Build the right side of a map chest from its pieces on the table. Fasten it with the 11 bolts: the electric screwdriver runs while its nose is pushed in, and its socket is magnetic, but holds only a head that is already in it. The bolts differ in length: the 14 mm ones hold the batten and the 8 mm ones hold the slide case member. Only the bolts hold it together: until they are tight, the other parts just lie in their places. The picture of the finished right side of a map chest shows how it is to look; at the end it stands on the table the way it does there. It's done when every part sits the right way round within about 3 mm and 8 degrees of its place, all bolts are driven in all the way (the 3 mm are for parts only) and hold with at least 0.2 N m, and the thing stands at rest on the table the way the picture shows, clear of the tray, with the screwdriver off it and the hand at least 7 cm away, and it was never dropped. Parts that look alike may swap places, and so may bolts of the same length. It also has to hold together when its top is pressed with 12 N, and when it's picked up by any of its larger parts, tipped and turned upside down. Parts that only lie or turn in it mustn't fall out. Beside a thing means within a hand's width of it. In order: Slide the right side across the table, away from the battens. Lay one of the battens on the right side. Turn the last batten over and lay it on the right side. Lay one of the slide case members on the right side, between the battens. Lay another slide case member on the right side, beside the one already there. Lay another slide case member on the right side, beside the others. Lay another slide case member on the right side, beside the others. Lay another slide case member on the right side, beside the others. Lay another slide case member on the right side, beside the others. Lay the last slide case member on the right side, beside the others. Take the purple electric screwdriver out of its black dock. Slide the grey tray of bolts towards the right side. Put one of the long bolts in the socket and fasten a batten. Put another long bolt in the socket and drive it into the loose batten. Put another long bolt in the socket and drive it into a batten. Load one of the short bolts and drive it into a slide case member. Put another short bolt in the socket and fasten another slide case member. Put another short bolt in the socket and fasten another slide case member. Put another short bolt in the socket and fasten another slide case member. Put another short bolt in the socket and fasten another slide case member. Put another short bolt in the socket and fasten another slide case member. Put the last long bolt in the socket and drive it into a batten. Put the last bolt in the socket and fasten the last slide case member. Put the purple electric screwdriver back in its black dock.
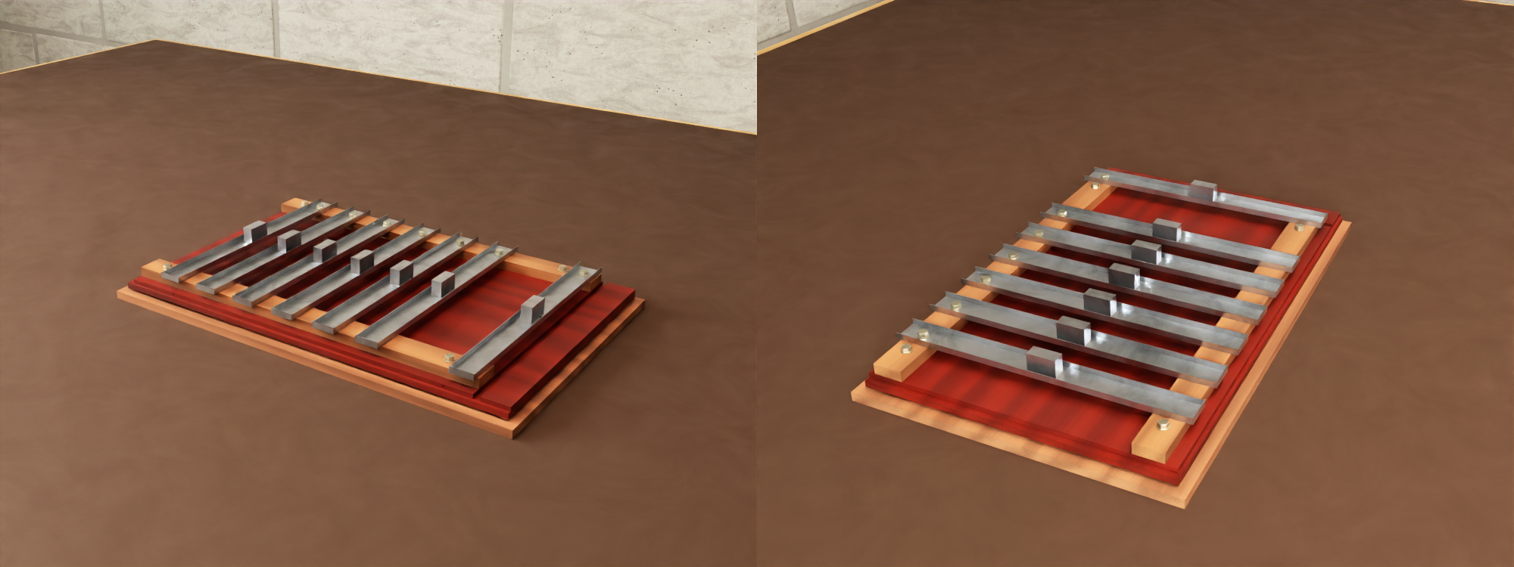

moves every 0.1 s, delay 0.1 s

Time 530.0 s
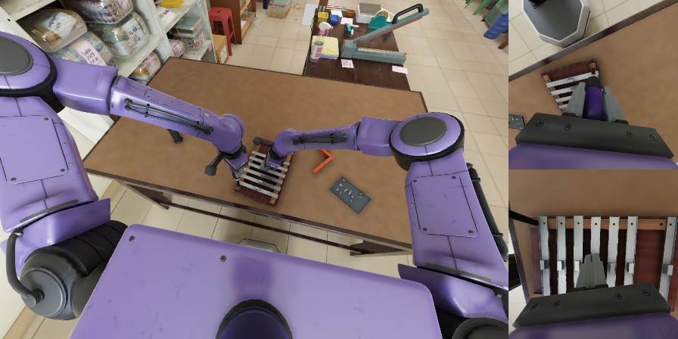C562 R510668345466594506519500598001e578563299 L484639325501600502432499573031e413539312

L500504500
hold
hold
hold
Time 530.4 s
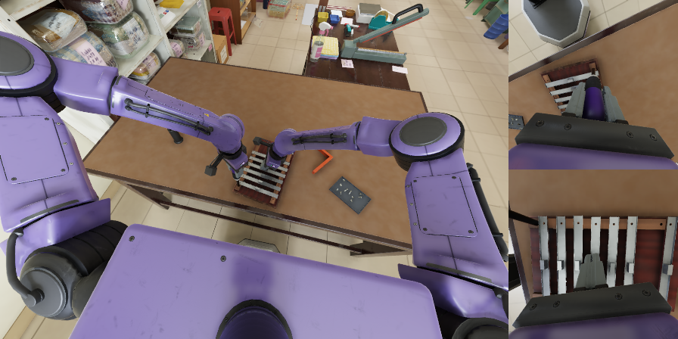C562 R510668345466594506519500598001e578563299 L484639325501600502432499573031e413539312

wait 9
R500503500
R500504500 L500501500e498504500
R500506500 L500499500
R500507500 L499498500
L499497500
L500496500
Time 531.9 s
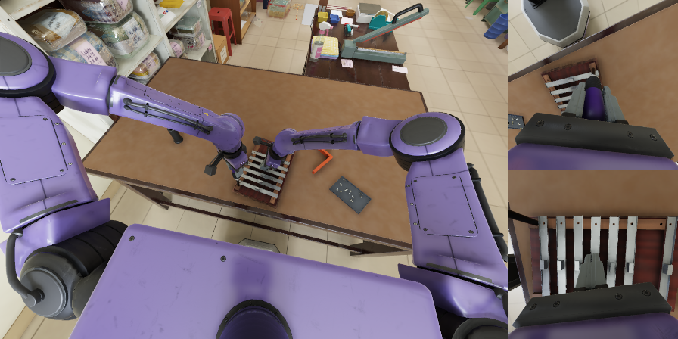C562 R510667346466594507519500598001e578563299 L484638325501600502432499573031e412539312

L500494500
L500490500
L500489500
L500492501
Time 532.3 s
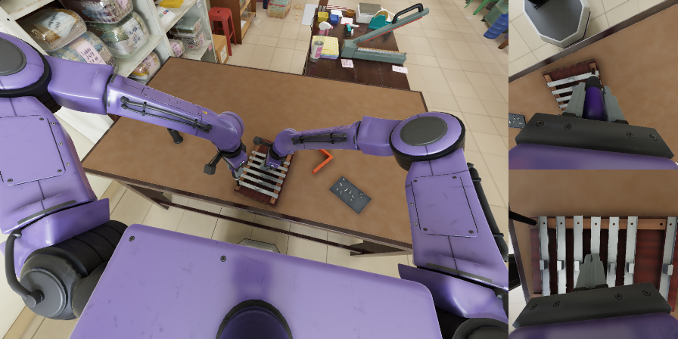C562 R510667346466594507519500598001e578563299 L484636325501600502432499573031e412539311

hold
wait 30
L500499501
hold
hold
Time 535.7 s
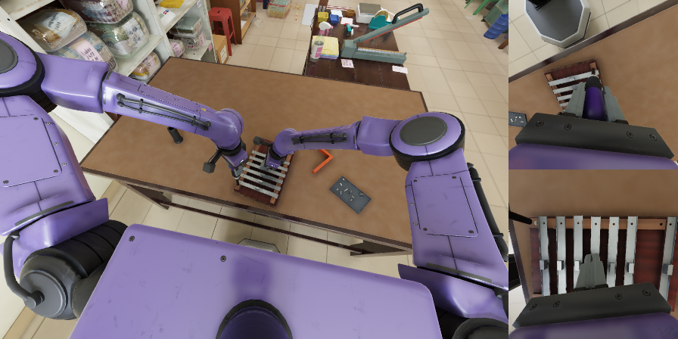C562 R510667346467594507519500598001e578563299 L484634325501600501432499573031e411538310

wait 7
R500505500 L500498501
R500502500 L501490502
R501497500 L501484502
R502489500500498500500 L501485502
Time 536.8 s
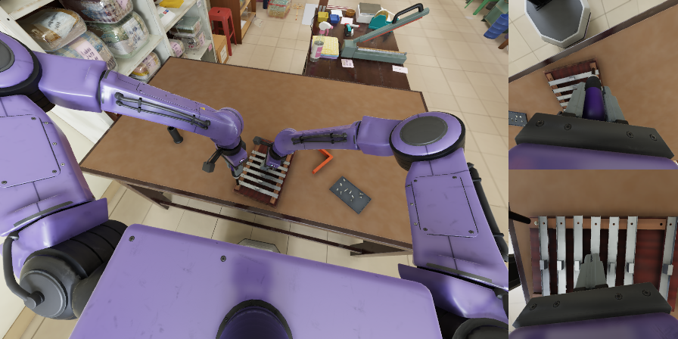C562 R510667345467594506519500598001e578563299 L484633325501600501432500573031e411537309

R505482499502495500500
R511479497504488499500
R517483494506479498500e523494492
R526489493509469497500
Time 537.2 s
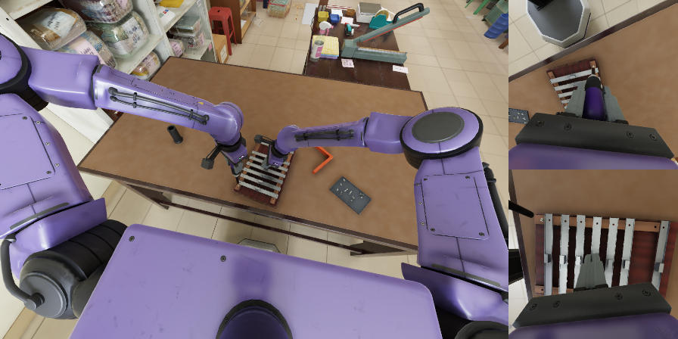C562 R512662345467594506512498599001e580560298 L484630325501600501432500573031e411535308

R532495492511461497509
R537498490512455497500e539512486
R540500489513452497500 Le500501502
R540501487513450497500
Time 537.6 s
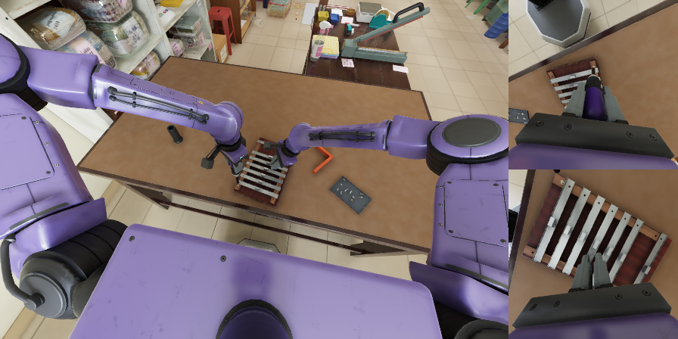C562 R522660342468595504469486594010e590560294 L484630325501600501432500573031e411535308

R540503487514450498500
R540503488513450498500e534515479
R540504488513450499500
R541502487513450499500
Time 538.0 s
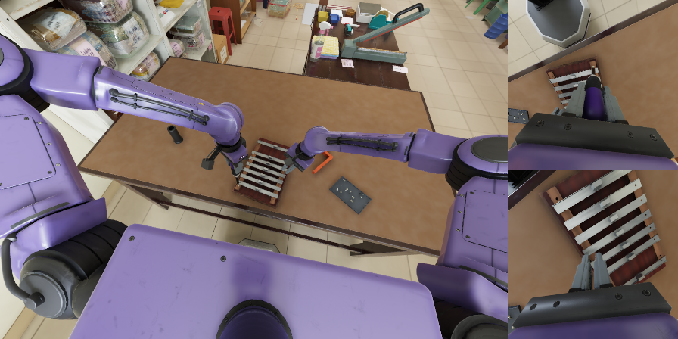C562 R535661338469595501424475560010e603565288 L484630325501600501432500573031e410536308

R542502486513449500500e529513475
R542501487513449500500 Le500500500
R540501488512449500500e524513475
R539501489512449500500
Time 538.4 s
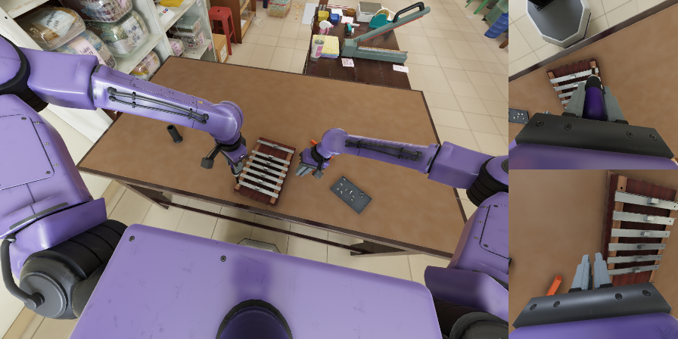C562 R549661334470595497405470506010e613569280 L484629325501600501432500573031e410536308

R540504488512450501500
R540503488512450502500
R540501488512449502500e517509476
R541501488512449502500
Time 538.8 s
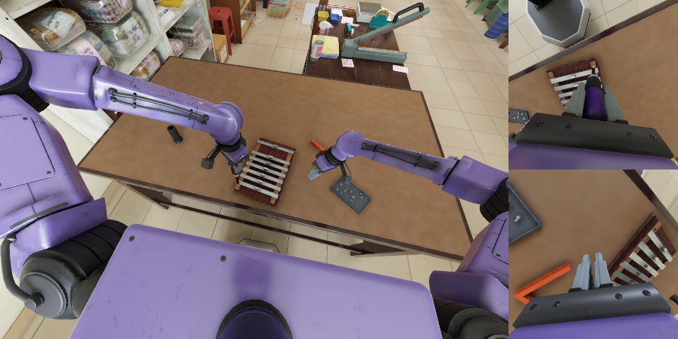C562 R561662330471595494418472451010e619572272 L484630325501600501432500573031e410536308

R541501488512449502500
R542503489511449503500e513508478
R541502489511449504500
R541502489511449504500
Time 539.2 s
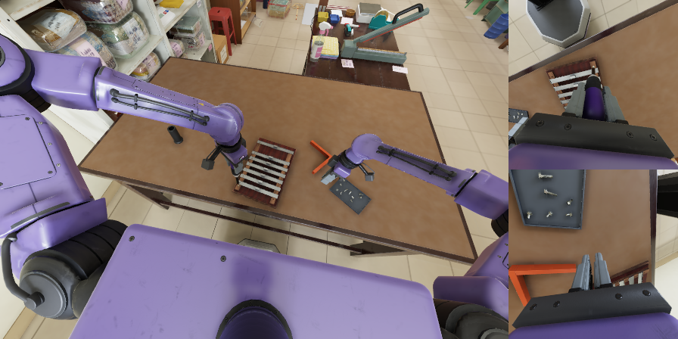C562 R575663327473596490459480411010e624575265 L484630325501600501432500573031e410536308

R540502488511450505500
R540503487510450505500
R539505487509452505500
R535509488508457505500
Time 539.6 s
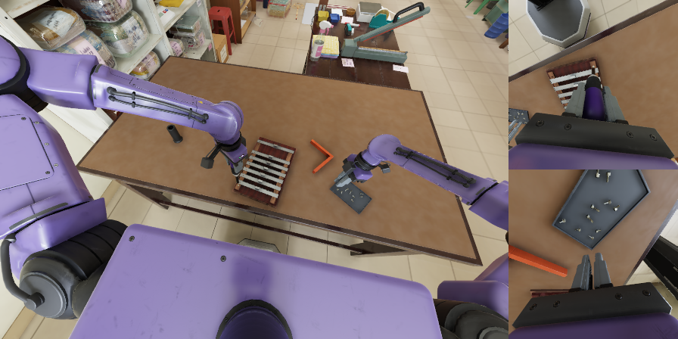C562 R588662323474596487514490401010e628576258 L484629325501600501432500573031e410536308

R529514491507465504500e503509490
R520518494505475503500
R513519497504484502500
R506517499
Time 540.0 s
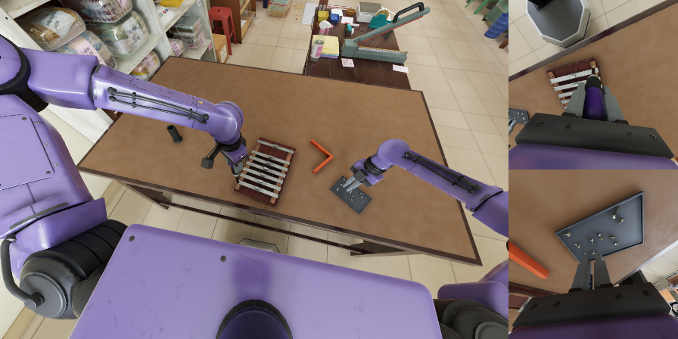C562 R597667320475596484550499414010e629578255 L484629325501600501432500573031e410536308

R502513499 L500499500
hold
hold
R500501500
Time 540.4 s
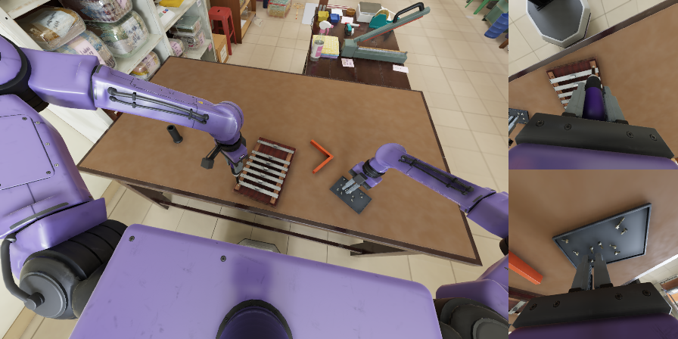C562 R598671320475596484554500416010e628580255 L484629325501600501432500573031e410536308

hold
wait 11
R500502500
R500505500
R500508499
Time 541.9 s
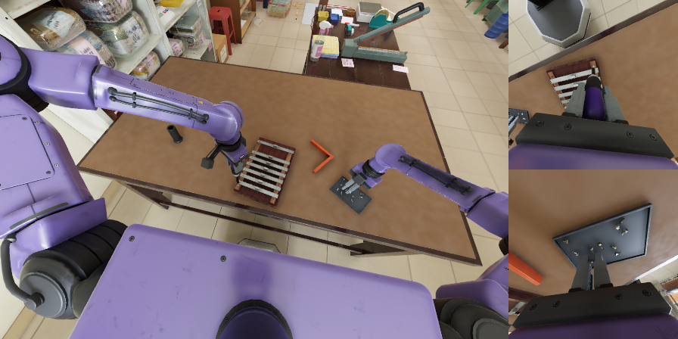C562 R598671320475596484554500416010e628580256 L484629325501600501432500573031e410536308

R500508499
R500507499
hold
hold
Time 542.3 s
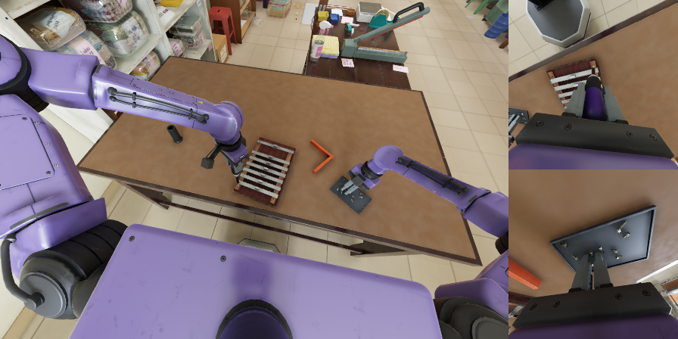C562 R598674320475596484554500416010e628581256 L484629325501600501432500573031e410536308

hold
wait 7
R499500500500499500490
hold
hold
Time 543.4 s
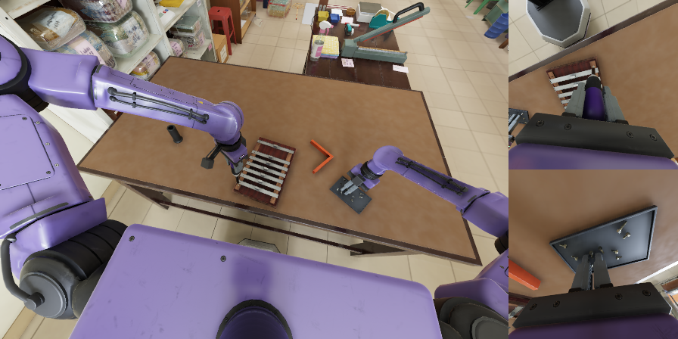C562 R598674320475596484554500416002e628581256 L484629325501600501432500573031e410536308

hold
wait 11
L501499500500499500500
R501498500 L503499502500496498500
R500495500499502500500 L508498504499493496500
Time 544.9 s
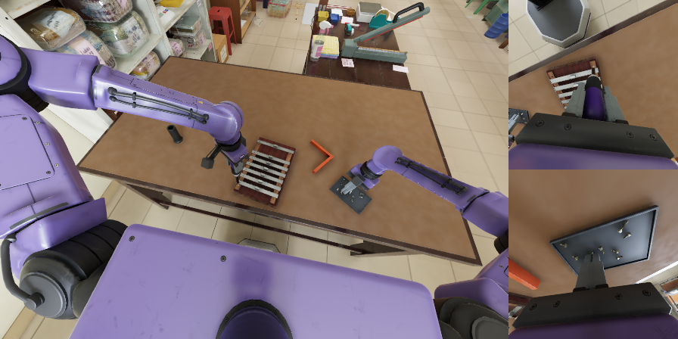C562 R598674320475596484555500416002e628581257 L484629325501600501432500573031e410536308

R499492501499506499500 L514497508498487492500
R495491502498512499500 L522497512496481489500
R492491504496521498500 L528497516494475486500
R487492505494529497500 L533497518491471484500
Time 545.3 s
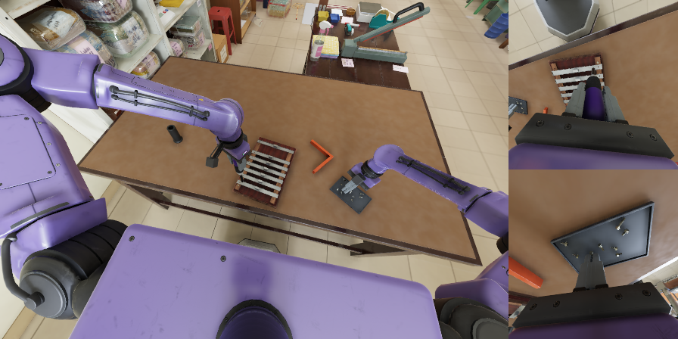C562 R597672320475596485550499414002e628580256 L488629327507600500424506564031e410536308

R484494506492538496500e498497504 L536498520489469483500e503514511
R481496507491544496500 L538500522487468482500
R480498508490547496500 L540503523486467482500
R479499509490548496500 L541505524484468482500
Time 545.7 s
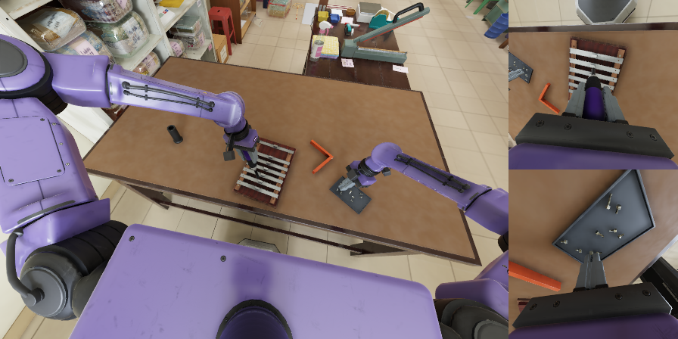C562 R593671322473596487515491402002e628580257 L499629333526596494410526534031e412541312

R479499509489548497500e497498508 L542505523482468483500
R479499508489548497500 L541505522481470484500
R480499508489549498500 L539507520481473485500
R481499507488549498500 L536507518482477487500
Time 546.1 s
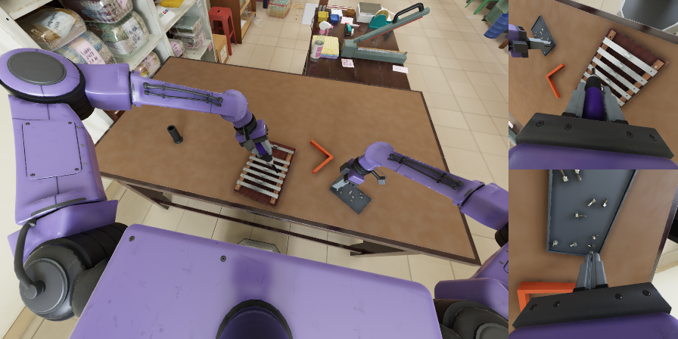C562 R586670325471595491462480410002e626578260 L512631341546588489411546495031e416548316

R481498508488549499500e496496508 L530509514485482490500
R481499508488548499500 L524509510489486492500
R480499508488548499500 L516509505493492495500
R480500508487548500500e494496511 L510507502
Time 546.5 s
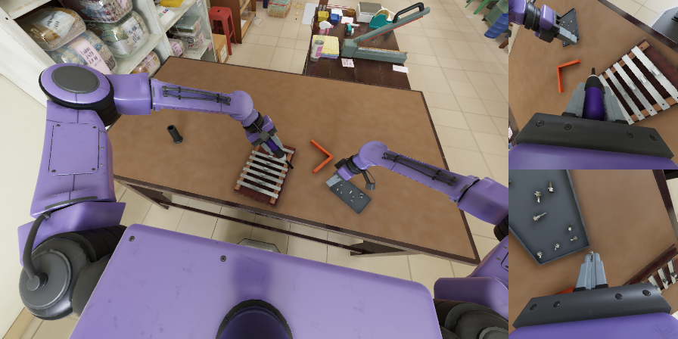C562 R580670327469595495421471446002e625577263 L522634346559580486421552467031e421555320

R479499508487548501500
R479500507487548501500
R480499507487548501500e494494510
R481498507486548502500 Le498503500
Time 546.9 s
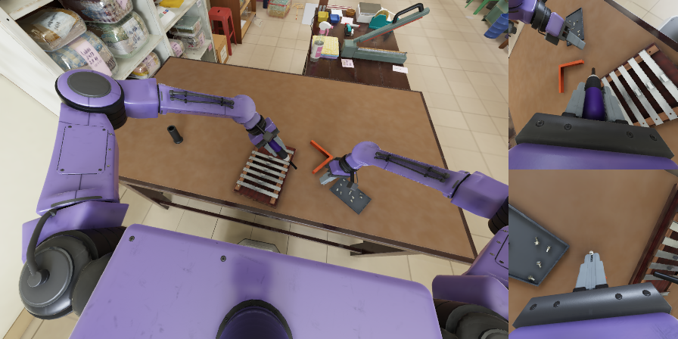C562 R573671330467594498406467499002e623576266 L525636347561578486424553463031e423558321

R481498508486548502500
R481499508486548503500
R480498509485548503500
R480499508485548504500e491491513
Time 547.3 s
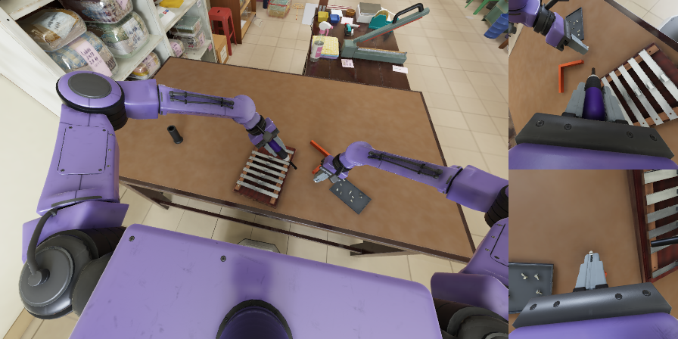C562 R567670333465594502420469552002e621574270 L525636347561578486424553463031e422559321

R480499508485548504500
R480500508485548505500e490492513
R480499508484547505500
R481499507485545505500e488491513
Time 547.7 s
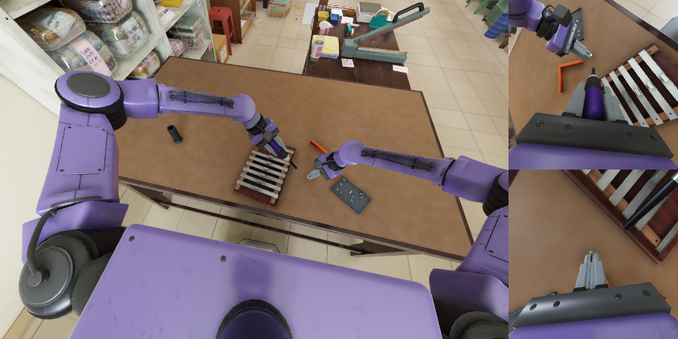C562 R561670335463593506461479589002e618570274 L525636347561578486424553463031e422559321

R483499506486541505500
R486499505488536505500
R489498505491527504500
R492499504493518503500
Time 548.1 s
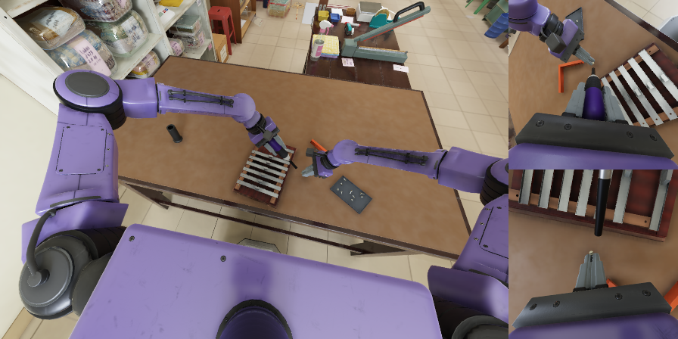C562 R555668337461592509508494600002e614566278 L525635347561578486424553463031e422558321

R496499502496510501500 L500499499
hold
hold
hold
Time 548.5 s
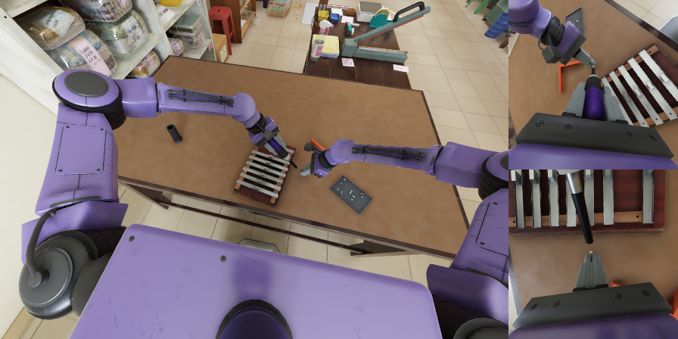C562 R553668339460591510524500597002e612564280 L525635346561578486424553463031e422558321

hold
hold
R500500500
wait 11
R499499500
R498498501
R495495501
R493492502
